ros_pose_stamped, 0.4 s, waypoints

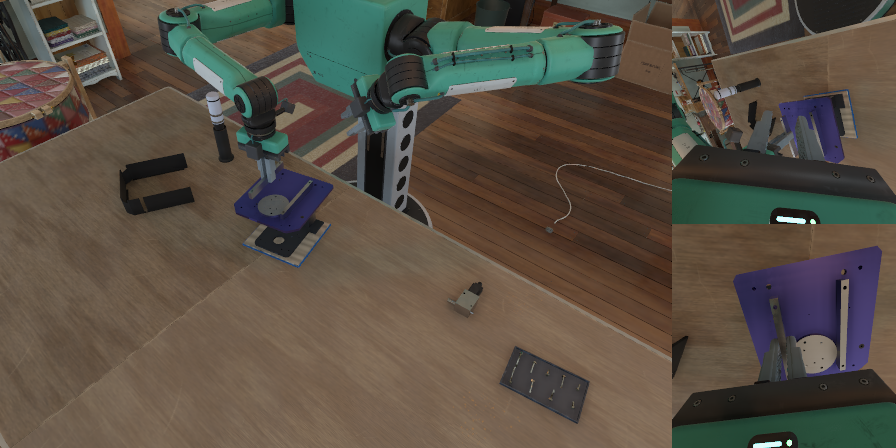R 546 133 173, 0 1 -100, -23 97 0, 8. L 401 267 302, -3 -67 -74, 32 69 -64, 31. Base. Camera 1096 851 883, -52 -48 -70, -66 75 -2
right_pose: {position: {x: 0.5465, y: 0.1331, z: 0.1729}, orientation: {x: -0.115, y: 0.993, z: 0.002, w: 0.001}}
right_gripper: {position: 0.0082}
left_pose: {position: {x: 0.4013, y: 0.2673, z: 0.3023}, orientation: {x: 0.157, y: 0.919, z: -0.358, w: 0.047}}
left_gripper: {position: 0.0311}
base: {forward: 0.0000, left: 0.0000, turn_left: 0.000}

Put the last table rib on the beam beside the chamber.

right_pose: {position: {x: 0.5470, y: 0.1311, z: 0.1630}, orientation: {x: -0.116, y: 0.993, z: 0.000, w: 0.001}}
right_gripper: {position: 0.0000}
left_pose: {position: {x: 0.4007, y: 0.2677, z: 0.3022}, orientation: {x: 0.157, y: 0.919, z: -0.358, w: 0.048}}
